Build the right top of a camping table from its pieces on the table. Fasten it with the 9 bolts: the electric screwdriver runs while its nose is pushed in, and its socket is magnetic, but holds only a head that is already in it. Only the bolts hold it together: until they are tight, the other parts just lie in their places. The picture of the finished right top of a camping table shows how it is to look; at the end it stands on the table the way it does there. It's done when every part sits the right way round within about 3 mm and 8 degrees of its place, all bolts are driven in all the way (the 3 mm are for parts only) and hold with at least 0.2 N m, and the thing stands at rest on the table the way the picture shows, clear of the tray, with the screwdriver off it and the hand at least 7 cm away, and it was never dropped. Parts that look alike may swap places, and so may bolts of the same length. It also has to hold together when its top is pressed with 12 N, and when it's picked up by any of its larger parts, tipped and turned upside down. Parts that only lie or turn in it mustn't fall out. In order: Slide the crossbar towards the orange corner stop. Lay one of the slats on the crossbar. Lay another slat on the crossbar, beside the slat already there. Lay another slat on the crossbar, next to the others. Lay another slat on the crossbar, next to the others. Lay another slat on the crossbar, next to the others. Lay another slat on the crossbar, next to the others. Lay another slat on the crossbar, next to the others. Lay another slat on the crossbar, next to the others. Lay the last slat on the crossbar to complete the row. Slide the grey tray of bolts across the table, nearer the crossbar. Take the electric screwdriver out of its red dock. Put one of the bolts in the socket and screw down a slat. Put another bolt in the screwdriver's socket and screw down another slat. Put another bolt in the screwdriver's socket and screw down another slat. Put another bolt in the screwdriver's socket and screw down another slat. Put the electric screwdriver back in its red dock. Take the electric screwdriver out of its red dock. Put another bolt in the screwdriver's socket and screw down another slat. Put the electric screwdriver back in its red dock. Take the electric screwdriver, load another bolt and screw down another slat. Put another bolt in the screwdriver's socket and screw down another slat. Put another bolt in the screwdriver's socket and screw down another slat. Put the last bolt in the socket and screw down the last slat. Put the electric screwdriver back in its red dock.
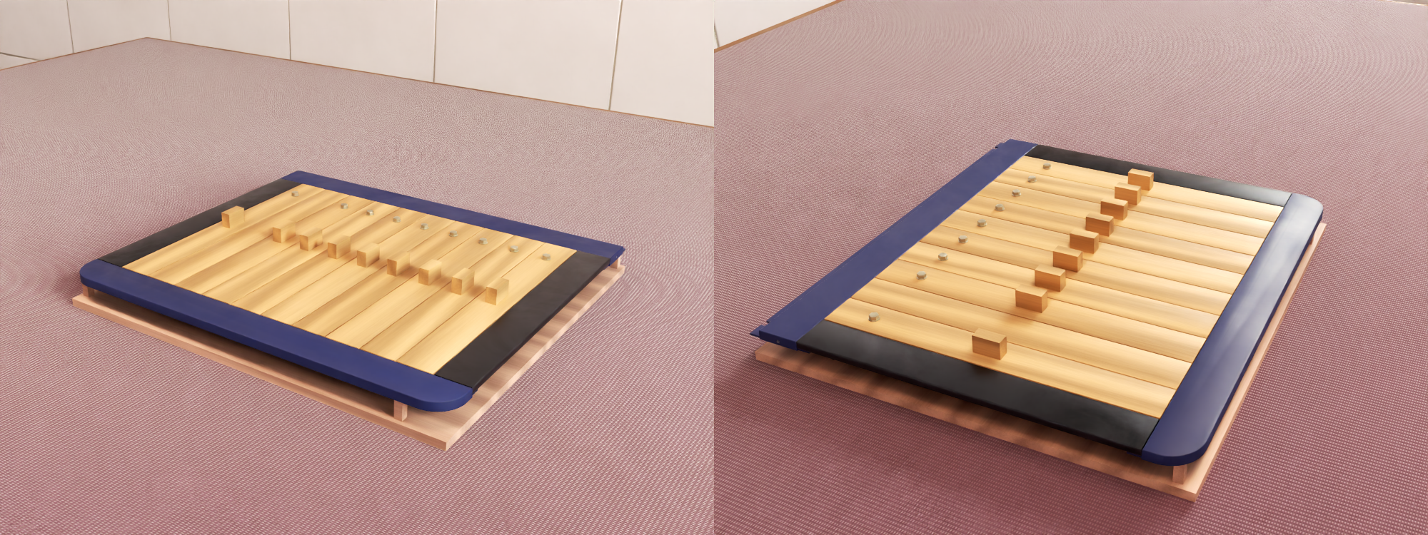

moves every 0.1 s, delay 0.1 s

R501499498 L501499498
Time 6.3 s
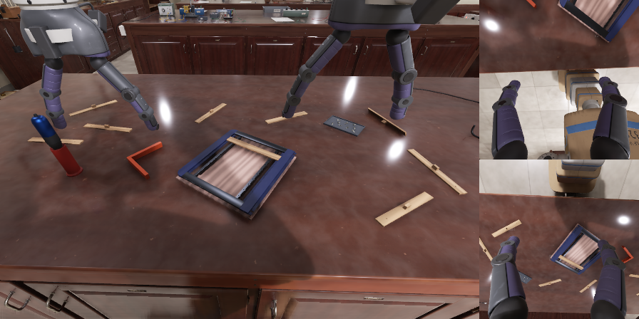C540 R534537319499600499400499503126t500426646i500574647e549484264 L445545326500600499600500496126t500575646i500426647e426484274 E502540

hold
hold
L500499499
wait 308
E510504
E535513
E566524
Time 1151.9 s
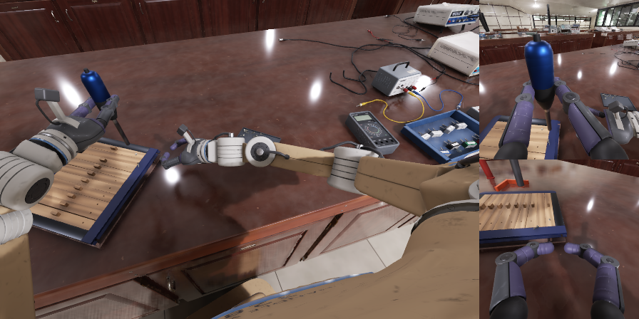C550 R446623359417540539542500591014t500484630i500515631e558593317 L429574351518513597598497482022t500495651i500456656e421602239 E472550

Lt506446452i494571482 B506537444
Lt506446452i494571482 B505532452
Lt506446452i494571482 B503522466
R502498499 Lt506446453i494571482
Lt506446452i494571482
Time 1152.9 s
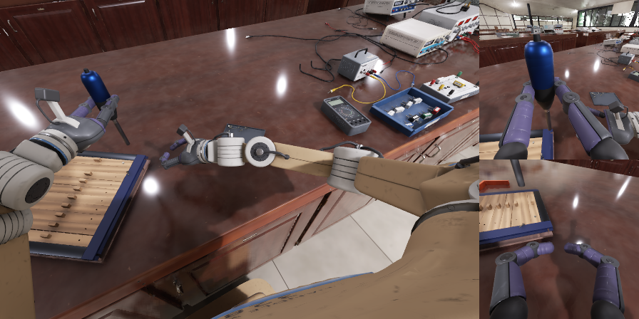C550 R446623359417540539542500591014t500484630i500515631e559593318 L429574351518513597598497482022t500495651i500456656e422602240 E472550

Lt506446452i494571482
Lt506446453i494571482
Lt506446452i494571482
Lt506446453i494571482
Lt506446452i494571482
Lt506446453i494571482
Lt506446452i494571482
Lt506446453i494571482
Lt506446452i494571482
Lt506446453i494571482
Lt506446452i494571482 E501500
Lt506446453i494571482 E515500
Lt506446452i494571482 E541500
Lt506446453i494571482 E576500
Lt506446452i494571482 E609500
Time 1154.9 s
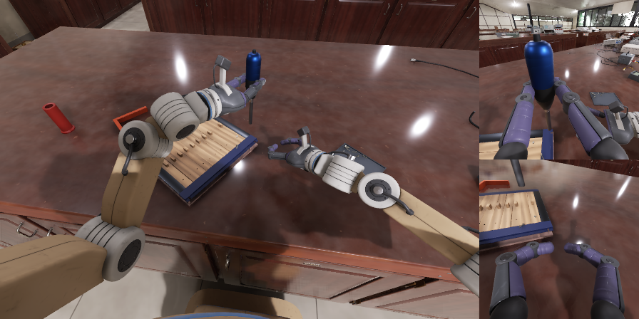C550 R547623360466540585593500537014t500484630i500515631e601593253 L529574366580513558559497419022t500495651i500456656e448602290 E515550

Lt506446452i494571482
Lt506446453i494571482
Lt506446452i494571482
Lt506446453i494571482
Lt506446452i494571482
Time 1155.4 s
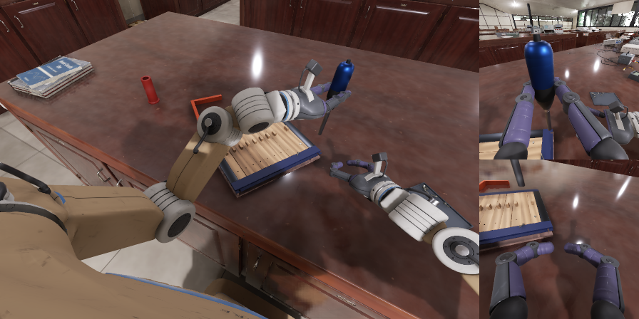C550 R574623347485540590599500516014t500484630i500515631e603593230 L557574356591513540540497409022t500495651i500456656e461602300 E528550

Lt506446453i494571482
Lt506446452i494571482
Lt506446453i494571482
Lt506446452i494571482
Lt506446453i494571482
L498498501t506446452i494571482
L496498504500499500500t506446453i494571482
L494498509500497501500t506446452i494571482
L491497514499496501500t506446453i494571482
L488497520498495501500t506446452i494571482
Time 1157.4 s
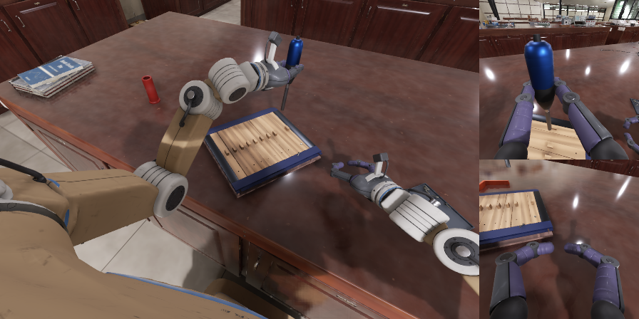C550 R574623346485540591599500516014t500484630i500515631e603593230 L536574389575521562565494424022t500495651i500456656e457597310 E528550

L473496526499492501500t506446453i494571482
L473496525500492501500t506446452i494571482
L472497525500492501500t506446453i494571482
L470498526500491501500t506446452i494571482
L469497524500491501500t506446453i494571482
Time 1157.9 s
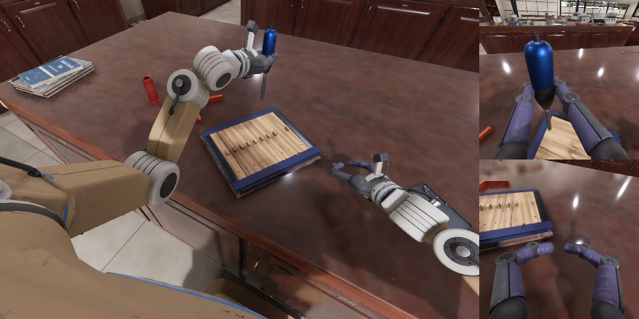C550 R574623346485540591599500516014t500484630i500515631e603593230 L521574404565524572575494435022t500495651i500456656e452594315 E528550

L468497523500491501500t506446452i494571482e488494509
L469497521500492501500t506446453i494571482
L470497520501492501500t506446452i494571482
L468497520501491500500t506446453i494571482
L466497519501491500500t506446452i494571482
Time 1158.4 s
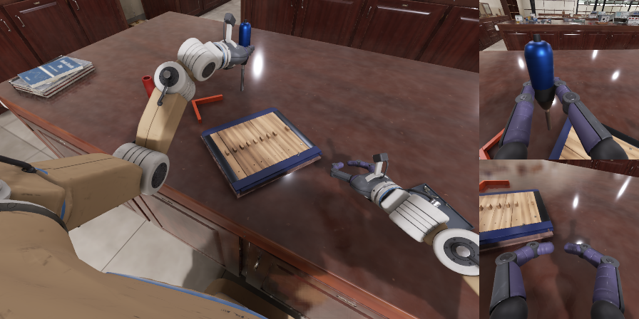C550 R574623346485540590599500516014t500484630i500515631e603593230 L503574418552524582585495448022t500495651i500456656e446591319 E528550

L465498518500491501500t506446453i494571482
L464497518501491501500t506446452i494571482
L466497517501491501500t506446453i494571482e488494507
L466497516501491500500t506446452i494571482
L466497516501492500500t506446453i494571482
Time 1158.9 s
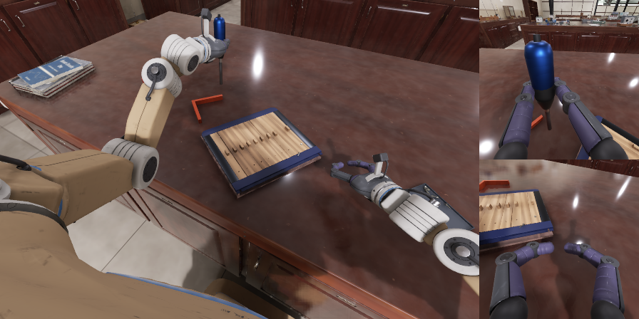C550 R574623346485540590599500516014t500484630i500515631e603593230 L487574428539524589592495461022t500495651i500456656e441590321 E528550

L465497515501492500500t506446452i494571482
L463497515502491501500t506446453i494571482
L464497513502491501500t506446452i494571482
L465497511502491500500t506446453i494571482
L466497510502492500500t506446452i494571482e489494504
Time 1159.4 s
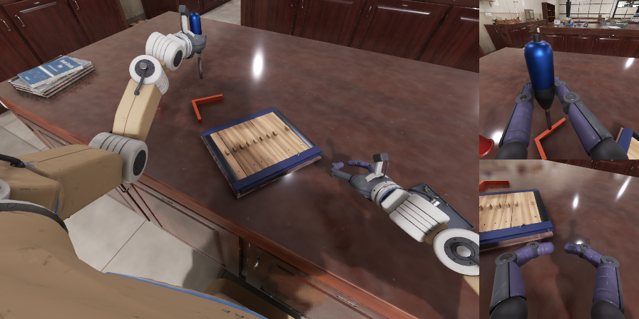C550 R574623346486540590599500516014t500484630i500515631e603593230 L466573437524522595597496476022t500495651i500456656e435588323 E528550

L463498510501492501500t506446453i494571482
L462497509501491501500t506446452i494571482
L461497508502491500500t506446453i494571482
L462497506502491500500t506446452i494571482
L462497505502491500500t506446453i494571482
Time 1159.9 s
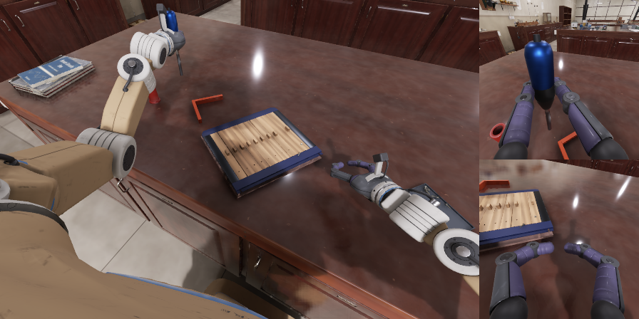C550 R574623346485540590599500516014t500484630i500515631e603593230 L447573443510519598600497491022t500495651i500456656e429586324 E528550

L463497505502491500500t506446452i494571482
L463497505503492501500t506446453i494571482
L462497503503492501500t506446452i494571482e490494503
L461497502502491500500t506446453i494571482
L465497501502492500500t506446452i494571482
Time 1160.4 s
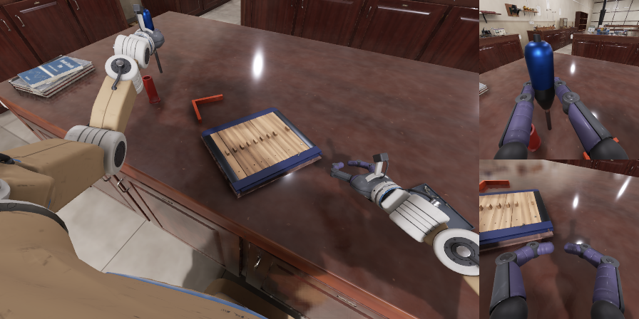C550 R574623346485540590599500516014t500484630i500515631e603593230 L426573446495515599600497506022t500495651i500456656e424584325 E528550

L472497500502493500500t506446453i494571482
L480498499501495500500t506446452i494571482
L487497499501497501500t506446453i494571482
L493497498t506446452i494571482
L497498498500499500500t506446453i494571482
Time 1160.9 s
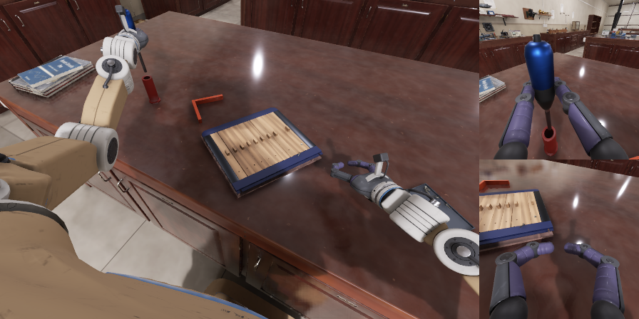C550 R574623346485540590599500516014t500484630i500515631e603593230 L414573448486513598599497515022t500495651i500456656e422582325 E528550

Lt506446452i494571482
L501497498t506446453i494571482
Lt506446452i494571482
Lt506446453i494571482
Lt506446452i494571482
Lt506446453i494571482
Lt506446453i494571482
Lt506446453i494571482
Lt506446453i494571482
Lt506446453i494571482
Lt506446453i494571482
Lt506446453i494571482
Lt506446453i494571482
L500499498t506446453i494571482
L501502498t506446453i494571482
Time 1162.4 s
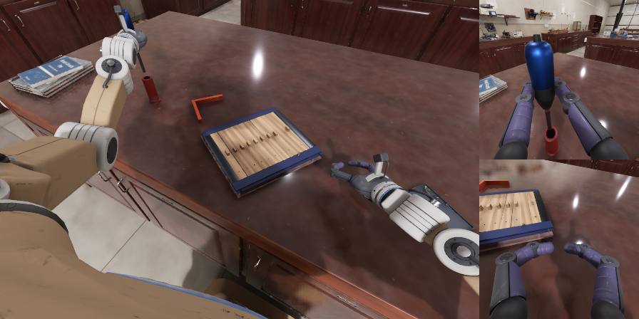C550 R574623346486540590599500516014t500484630i500515631e603593230 L414573448485513598599496515022t500495651i500456656e423582325 E528550

L502507498499500500500t506446453i494571482
L502511497t506446453i494571482
L501514498499501501500t506446453i494571482
L501517498t506446453i494571482
L500522498500500500500t506446453i494571482
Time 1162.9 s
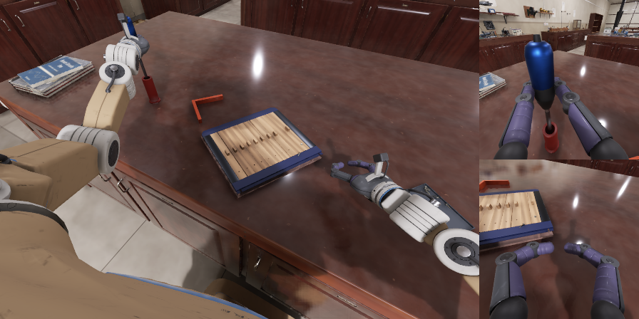C550 R574623346486540590599500516014t500484630i500515631e603593230 L414579448486514598599497515022t500495651i500456656e423584324 E528550

L500527498t506446453i494571482e502502499
L500528498t506446453i494571482
L500528497t506446453i494571482
L501525497t506446453i494571482
L501520497t507446453i494571482
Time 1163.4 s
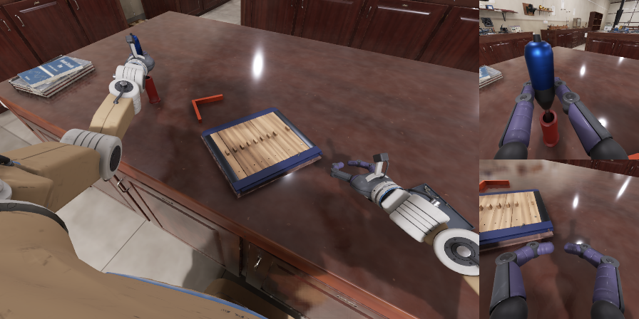C550 R574623346485540590599500516014t500484630i500515631e603593230 L414594448486514598599496515022t500495651i500456656e424586323 E528550

L501511498t506446453i494571482
L501505498t507446453i494571482
L500500498t506446454i494571482
Lt507446453i494571482
Lt506446454i494571482
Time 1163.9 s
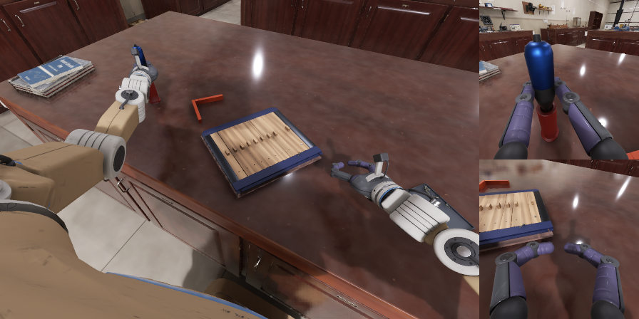C550 R574623346486540590599500516014t500484630i500515631e603593230 L414601448486514598599496515022t500495651i500456656e426586323 E528550

Lt507446453i494571482
Lt506446453i494571482
Lt507446453i494571482
L501499498t506446453i494571482
L501501498t507446453i494571482
L501501497t506446453i494571482
L501501497t507446452i494571482
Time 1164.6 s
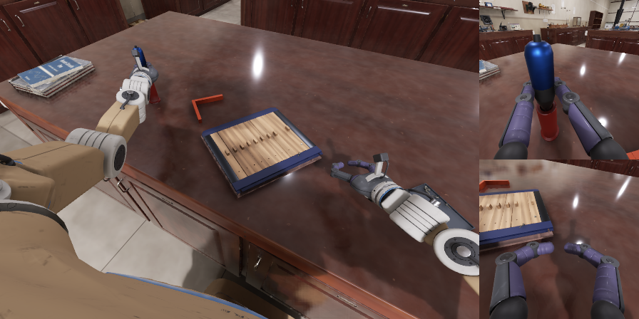C550 R574623346486540590599500516014t500484630i500515631e603593230 L415602448486514598599496515022t500495651i500456656e426586324 E528550

L501501497t507446453i494571482
L501500498t507446452i494571482
L500499498t507446453i494571482
L500499498t507446452i494571482
L500499497t507446453i494571482
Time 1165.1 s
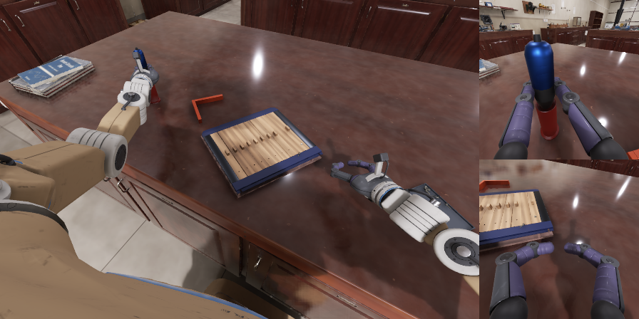C550 R574623346486540590599500516014t500484630i500515631e603593230 L414604448486514598599496515022t500495651i500456656e426585324 E528550

L501499497t507446452i494571482
L501500498t507446453i494571482
L501501498t507446452i494571482
L500497497t507446453i494571482
Lt507446452i494571482
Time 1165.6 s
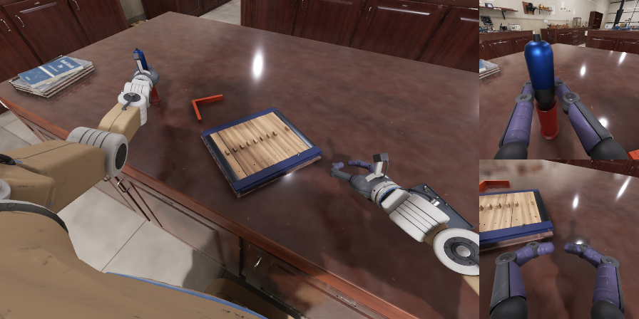C550 R574623347486540591599500516014t500484630i500515631e603593230 L414604448485514598599497515022t500495651i500456656e427585324 E528550

L500497498t507446453i494571482
Lt507446452i494571482
Lt507446453i494571482
Lt507446452i494571482
Lt507446453i494571482
Lt507446452i494571482
Lt507446453i494571482
Lt507446452i494571482
Lt507446453i494571482
Lt500476488i500527500
Lt500488495i500517501
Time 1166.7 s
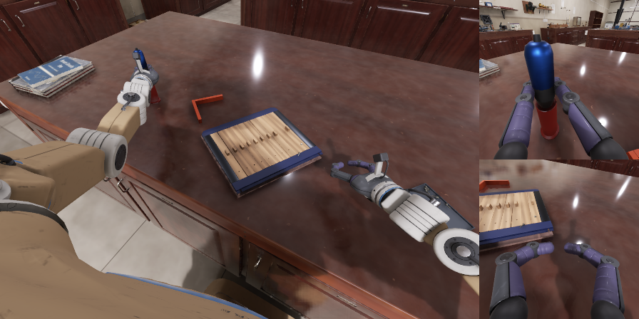C550 R574623346486540590599500516014t500484630i500515631e603593230 L414604448486514598599497515022t500495651i500456656e426585324 E528550

Lt500520505i500499500
Lt500553504i500482494
Lt500572496i500476491
Lt500558489
L501498498t500531490i500486494
